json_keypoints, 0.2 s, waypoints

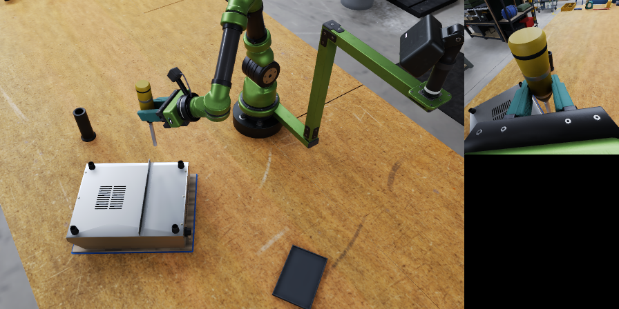R 373 17 255, 48 -78 -40, -85 -53 0, 36. Camera 634 804 997, -36 -55 -75, -83 56 -1
{"arm": {"points": [314.8, 110.1, 303.8, 396.3, 31.5, 255.2, 349.1, 2.1, 255.3]}}

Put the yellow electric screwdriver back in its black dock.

{"arm": {"points": [342.0, 66.2, 317.0, 418.7, -15.5, 268.3, 379.6, -39.4, 268.4]}}
